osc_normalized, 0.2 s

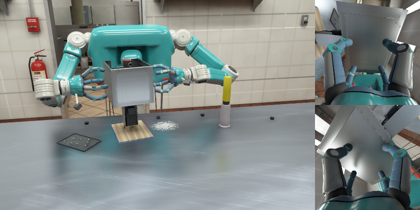R 462 -130 982, -21 98 0, -98 -21 0, 90, tips 0 -51 123, 51 0 123, 0 52 123, -51 0 123. L 419 82 979, 21 -98 0, 75 16 64, 90, tips 0 52 123, 52 0 123, 0 -52 123, -51 0 124. Base. Camera 1452 -34 1229, -94 11 -33, 13 99 -2

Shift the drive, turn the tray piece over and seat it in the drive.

[-0.004, 0.009, -0.001, 0.000, 0.000, 0.000, -0.42, 0.000, 0.000, 0.000, 0.000, 0.000, 0.000, 0.000, 0.000, 0.000, 0.000, 0.000, 0.000, 0.000, 0.000, 0.000, 0.000, 0.000, 0.000, -0.43, 0.000, 0.000, 0.000, 0.000, 0.000, 0.000, 0.000, 0.000, 0.000, 0.000, 0.000, 0.000, 0.000, 0.000, 0.000]
